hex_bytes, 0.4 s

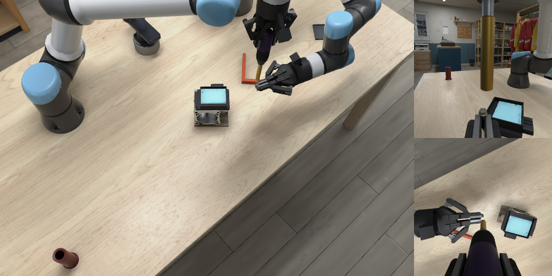R 153 751 674, 0 100 1, -96 0 -28, 35. L 176 968 682, -93 9 -35, -36 -3 93, 3. Camera 1163, 0 89 46, 100 0 0

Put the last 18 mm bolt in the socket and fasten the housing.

7FB7FC801800800800B9D7FF7F780F800800800FFF
